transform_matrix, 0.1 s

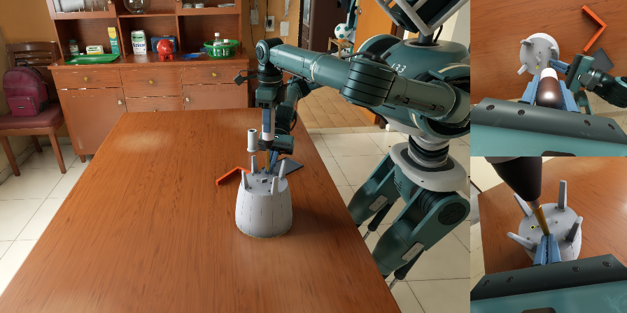R 473 76 156, 32 76 -56, 92 -38 1, 2. L 477 89 313, -1 0 -100, -38 -93 0, 36. Base. Camera 595 1004 716, -2 -88 -48, -100 3 -3
right matrix: 0.213 0.923 0.320 0.473 0.522 -0.385 0.761 0.076 0.826 0.005 -0.564 0.156; gripper: 0.002
left matrix: 0.926 -0.378 -0.006 0.477 -0.378 -0.926 -0.002 0.089 -0.005 0.004 -1.000 0.313; gripper: 0.036
base: 0.000 0.000 0.000

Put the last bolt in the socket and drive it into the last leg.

right matrix: 0.216 0.923 0.319 0.472 0.529 -0.385 0.756 0.075 0.821 0.005 -0.571 0.154; gripper: 0.000
left matrix: 0.926 -0.377 -0.007 0.477 -0.377 -0.926 -0.002 0.089 -0.006 0.004 -1.000 0.315; gripper: 0.000
